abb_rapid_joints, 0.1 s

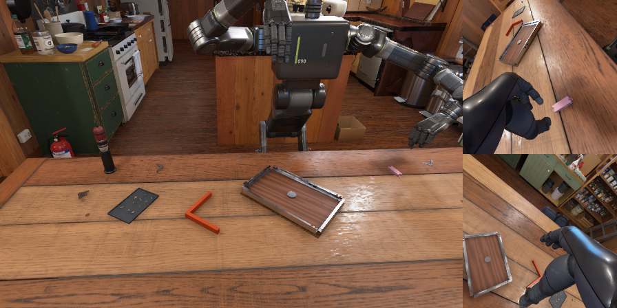R joints 100 48 -56 106 -105 106 -130, 462 -229 481, 0 0 -100, 100 0 0, 96, tips 15 -12 123, 21 106 124, 4 106 125, -13 107 122, -28 104 102. L joints 40 66 -44 89 107 -74 -71, 416 345 128, -1 -2 -100, -16 99 -2, 14, tips 15 -26 124, 15 -67 125, 6 -44 74, -10 -40 66, -21 -39 59. Torso joints 323. Base. Camera 1262 -411 658, -84 5 -54, 5 100 0
T_ROB_R: MoveAbsJ [100.1,48.0,-56.0,105.6,-104.9,106.3,-130.1], vmax, fine, tool0;
T_ROB_R: g_MoveTo 96.0;
T_ROB_R: Set_thumb [15.0,-12.0,123.1];
T_ROB_R: Set_index [21.1,105.6,124.2];
T_ROB_R: Set_middle [4.0,106.2,125.3];
T_ROB_R: Set_ring [-12.5,106.7,121.6];
T_ROB_R: Set_little [-28.2,104.4,102.2];
T_ROB_L: MoveAbsJ [40.5,65.9,-43.7,89.1,107.3,-74.1,-70.6], vmax, fine, tool0;
T_ROB_L: g_MoveTo 14.3;
T_ROB_L: Set_thumb [15.0,-26.1,124.0];
T_ROB_L: Set_index [15.3,-67.2,125.2];
T_ROB_L: Set_middle [6.1,-43.7,74.0];
T_ROB_L: Set_ring [-9.5,-39.9,65.8];
T_ROB_L: Set_little [-21.3,-39.3,59.4];
Set_torso [322.9];
Set_base [0.0,0.0,0.0];

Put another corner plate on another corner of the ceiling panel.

T_ROB_L: MoveAbsJ [40.0,66.2,-42.5,80.0,109.7,-79.7,-82.7], vmax, fine, tool0;
T_ROB_L: g_MoveTo 13.9;
T_ROB_L: Set_thumb [15.1,-26.1,124.1];
T_ROB_L: Set_index [15.1,-67.1,125.1];
T_ROB_L: Set_middle [6.1,-43.8,74.3];
T_ROB_L: Set_little [-21.2,-39.3,59.5];
